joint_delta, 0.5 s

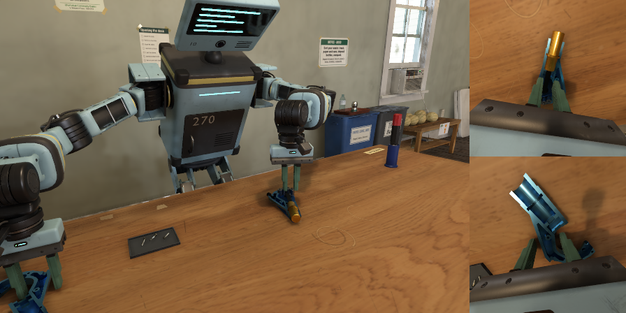R joints 95 55 -60 50 73 -87 -4, 569 -586 776, 0 0 -100, -8 -100 0, 46. L joints 111 11 -83 76 -101 92 34, 563 22 831, 0 0 -100, -50 -87 0, 19. Torso joints 357. Base. Camera 1115 -438 1143, -85 44 -29, 47 88 -5

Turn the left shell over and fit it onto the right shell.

R500500500500500500500454 B500500500
